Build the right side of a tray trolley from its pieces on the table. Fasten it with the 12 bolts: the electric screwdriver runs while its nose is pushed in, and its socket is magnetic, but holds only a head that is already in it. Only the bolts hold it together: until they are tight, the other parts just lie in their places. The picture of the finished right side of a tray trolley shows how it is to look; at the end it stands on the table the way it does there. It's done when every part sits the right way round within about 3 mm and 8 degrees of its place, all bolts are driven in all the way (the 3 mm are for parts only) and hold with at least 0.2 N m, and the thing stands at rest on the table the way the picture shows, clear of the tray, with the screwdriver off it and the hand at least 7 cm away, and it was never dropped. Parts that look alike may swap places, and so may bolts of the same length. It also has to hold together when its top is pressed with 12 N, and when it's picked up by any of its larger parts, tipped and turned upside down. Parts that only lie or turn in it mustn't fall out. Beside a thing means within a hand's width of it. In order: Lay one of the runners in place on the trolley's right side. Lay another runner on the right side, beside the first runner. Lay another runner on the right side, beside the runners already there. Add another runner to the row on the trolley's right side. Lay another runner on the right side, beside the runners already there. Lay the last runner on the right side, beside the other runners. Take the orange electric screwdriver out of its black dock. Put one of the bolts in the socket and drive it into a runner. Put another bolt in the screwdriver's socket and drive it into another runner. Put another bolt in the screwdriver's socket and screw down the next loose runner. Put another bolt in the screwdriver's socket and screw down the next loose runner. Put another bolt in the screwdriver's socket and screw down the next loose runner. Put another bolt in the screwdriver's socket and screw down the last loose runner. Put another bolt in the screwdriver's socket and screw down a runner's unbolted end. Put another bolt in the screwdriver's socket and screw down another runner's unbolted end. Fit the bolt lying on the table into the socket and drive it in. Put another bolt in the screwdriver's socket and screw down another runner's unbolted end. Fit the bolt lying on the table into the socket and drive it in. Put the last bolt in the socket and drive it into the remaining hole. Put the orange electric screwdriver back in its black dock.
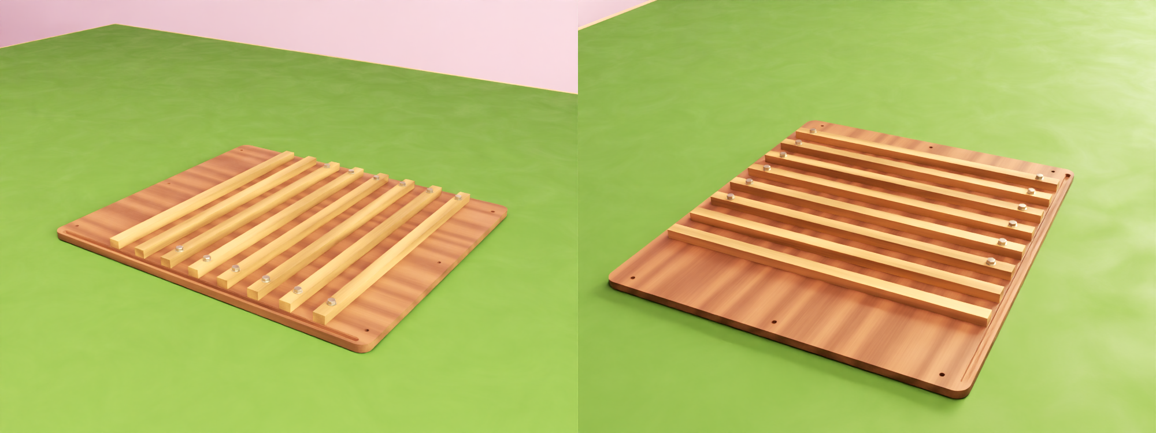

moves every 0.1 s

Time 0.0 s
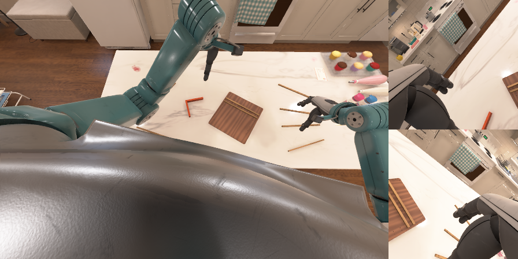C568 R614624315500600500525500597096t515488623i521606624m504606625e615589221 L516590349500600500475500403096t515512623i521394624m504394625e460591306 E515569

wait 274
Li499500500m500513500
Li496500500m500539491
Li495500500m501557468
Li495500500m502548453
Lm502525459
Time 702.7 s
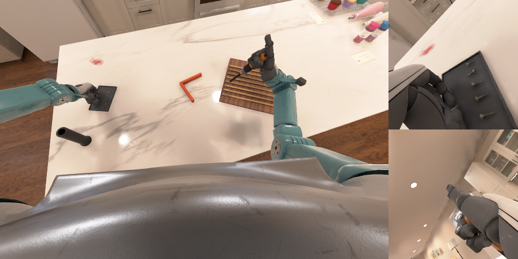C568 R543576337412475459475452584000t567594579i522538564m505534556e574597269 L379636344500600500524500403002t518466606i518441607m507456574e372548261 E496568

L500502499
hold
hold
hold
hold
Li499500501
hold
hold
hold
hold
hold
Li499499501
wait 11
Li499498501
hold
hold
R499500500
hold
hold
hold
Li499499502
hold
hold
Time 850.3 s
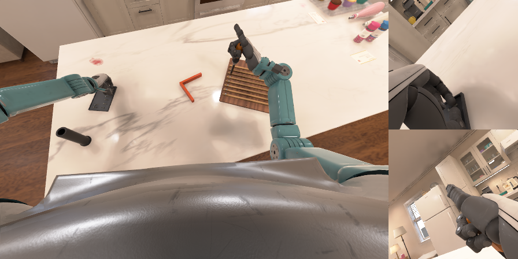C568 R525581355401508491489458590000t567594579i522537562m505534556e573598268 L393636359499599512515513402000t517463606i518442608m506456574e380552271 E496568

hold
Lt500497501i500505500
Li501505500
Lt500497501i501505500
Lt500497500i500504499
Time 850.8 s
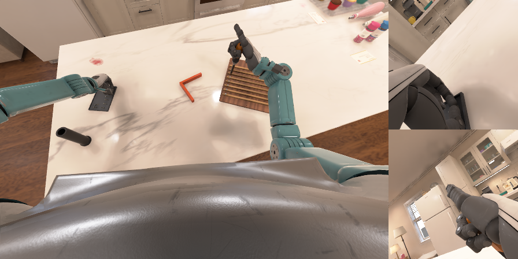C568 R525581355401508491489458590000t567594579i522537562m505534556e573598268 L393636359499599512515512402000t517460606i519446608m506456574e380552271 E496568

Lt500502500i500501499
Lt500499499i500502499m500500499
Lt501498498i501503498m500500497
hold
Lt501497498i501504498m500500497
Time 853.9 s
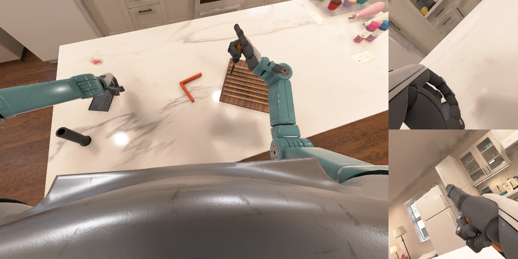C568 R525581355401508491489458590000t567594579i522537562m505534556e573598268 L408628351496599512532513406000t518460606i520448608m506455563e378550269 E496568

L525501487500491500500t502494497
L525501487500491500500e509505510
L525501487500492500500
L524502486499492500500
L525502486499491500500
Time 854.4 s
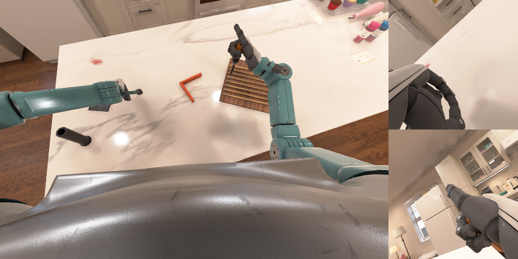C568 R525581355401508491489458590000t567594579i522537562m505534556e573598268 L421629343495599511547512412000t518460606i520448608m506455563e382553273 E496568

L525502487500491500500
L525502487500492500500
L525502486499492500500
L525502487500491500500e519509513
L525502487500491501500
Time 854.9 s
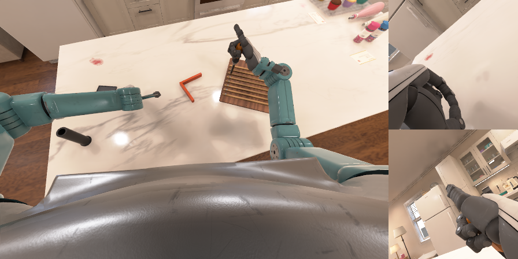C568 R525581355401508491489458590000t567594579i522537562m505534556e573598268 L433630337493599510559512420000t518460606i520448608m506455563e391559279 E496568

L525502487500492501500
L524503487499492500500
L524503487499492500500
L522503488500492500500
L518505490500494500500
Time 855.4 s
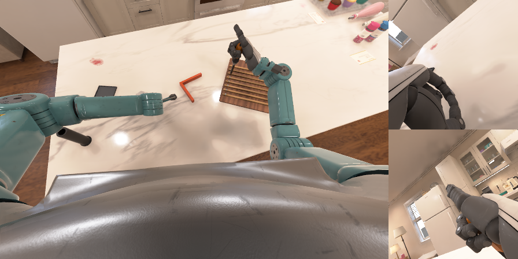C568 R525581355401508491489458590000t567594579i522537562m505534556e573598268 L447632329491599509571512431000t518460606i520448608m506455563e402567284 E496568

L512507494500496500500
L507509496500498500500t501494496e509505503
L503509498500499500500
L501508500
L500506500
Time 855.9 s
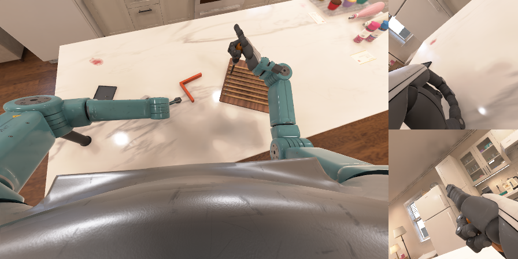C568 R525581355401508491489458590000t567594579i522537562m505534556e573598268 L450636328491599508573512433000t518460606i520448608m506455563e407570285 E496568

hold
L500501500
hold
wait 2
Li500504498
hold
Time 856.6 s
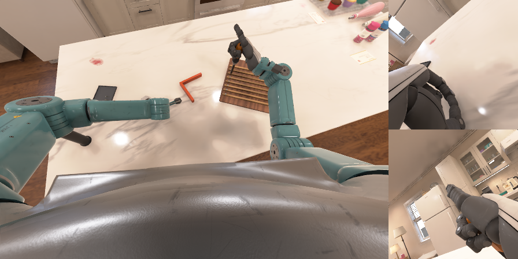C568 R525581355401508491489458590000t567594579i522537562m505534556e573598268 L450636328491599508573512433000t518460606i520448608m506455563e407570285 E496568

hold
hold
Lt501496498i500503499
Lt500499500i500501500
Lt500501500i500499500
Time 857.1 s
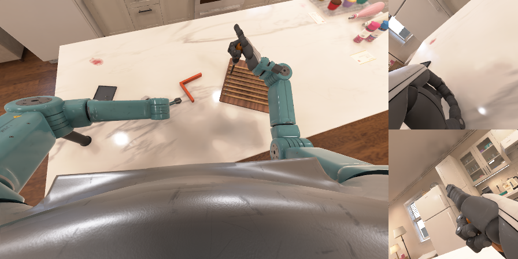C568 R525581355401508491489458590000t567594579i522537562m505534556e573598268 L450636328491599508573512433000t518460607i520448608m506455563e407570285 E496568

Lt500502500i500498500
Lt500503500i500497500
Lt500502500i500496500m500501503
Li499497500m500501507
Lm500501509
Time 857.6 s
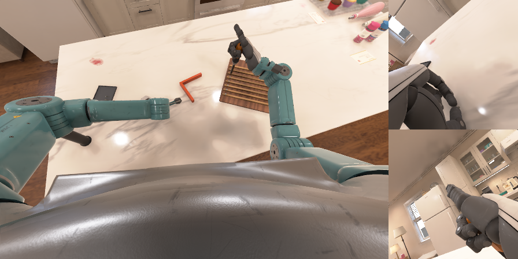C568 R525581355401508491489458590000t567594579i522537562m505534556e573598268 L450636328491599508573512433000t518463606i519443608m506456567e407570285 E496568

Lt500501500i499498500
Lm500500502
L500498500t500502500m500500502
L500495500m500500502
L499491500499500499500i500499500
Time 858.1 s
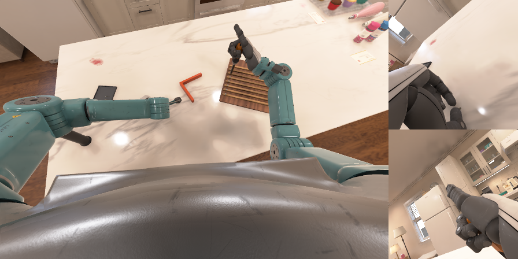C568 R525581355401508491489458590000t567594579i522537562m505534556e573598268 L450635328491599508573512433000t518464606i518442608m506457573e406570285 E496568

L495484499497500497500
L492480497495500495500t500501500i500499500m500500501
L492480497495500494500
L493485498496500495500
L496492499497500497500
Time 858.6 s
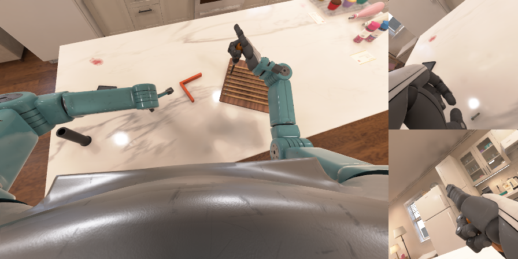C568 R525581355401508491489458590000t567594579i522537562m505534556e573598268 L446626326500600501574501433001t518465606i518441608m506457574e399565283 E496568

L499498500
hold
hold
hold
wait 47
L501498502500503500500e498494502
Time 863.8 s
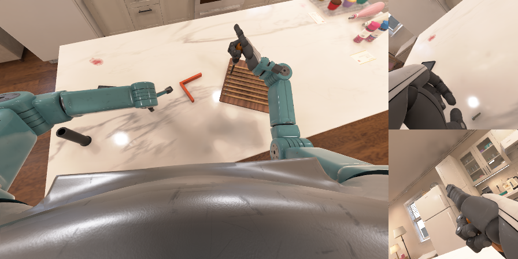C568 R525581355401508491489458590000t567594579i522537562m505534556e573598268 L447626326500600500574500432001t518465606i518441608m506457574e398564283 E496568

L501495504500508500500
L501491507500515500500
L503488509500521500500
L504485512500526500500
L504483513500530500500
